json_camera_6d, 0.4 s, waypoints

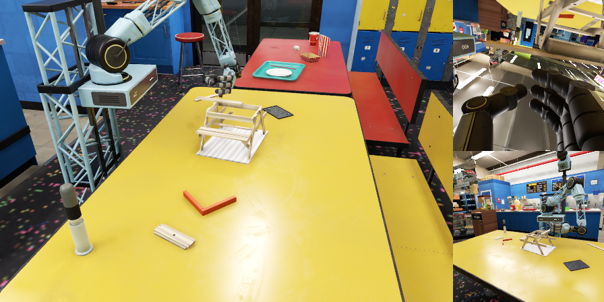R -47 -299 1554, -27 39 -88, 95 25 -18, 4, tips 0 -15 170, 30 13 175, 0 13 175, -30 13 175. Base. Camera 729, -1 -87 -49
{"arm": {"position": [-0.047, -0.299, 1.554], "rotation": [-0.151, 0.886, 0.439, 0.951, 0.251, -0.181], "gripper": 0.004, "thumb": [0.000, -0.015, 0.170], "index": [0.030, 0.013, 0.175], "middle": [0.000, 0.013, 0.175], "ring": [-0.030, 0.013, 0.175]}, "base": [0.000, 0.000, 0.000]}

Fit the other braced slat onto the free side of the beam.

{"arm": {"position": [-0.051, -0.285, 1.568], "rotation": [0.204, 0.972, 0.120, 0.968, -0.181, -0.176], "gripper": 0.023, "thumb": [0.000, -0.025, 0.176], "index": [0.030, 0.022, 0.179], "middle": [0.000, 0.022, 0.179], "ring": [-0.030, 0.022, 0.179]}, "base": [0.000, 0.000, 0.000]}
